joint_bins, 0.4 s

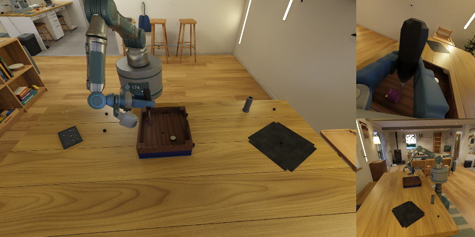R joints 10 54 93 60 89 30, 552 125 971, -25 93 -28, 97 25 -2, 31. Torso joints 208. Base. Camera 1226 201 1467, -74 7 -67, 7 100 2

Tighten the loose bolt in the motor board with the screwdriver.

133 116 144 124 128 123 0 128 128 128 128
